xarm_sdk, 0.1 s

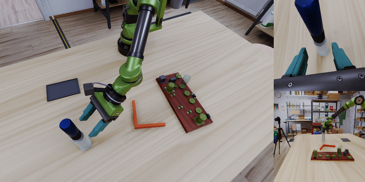R 417 -401 139, 9 -74 -66, -99 -10 -1, 56. Camera 622 -380 588, -45 34 -83, 52 85 7
arm.set_servo_cartesian([417.0, -401.3, 138.8, -178.9, -48.5, -84.8])
arm.set_gripper_position(509)

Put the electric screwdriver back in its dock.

arm.set_servo_cartesian([415.3, -384.0, 145.8, -179.1, -48.5, -84.7])
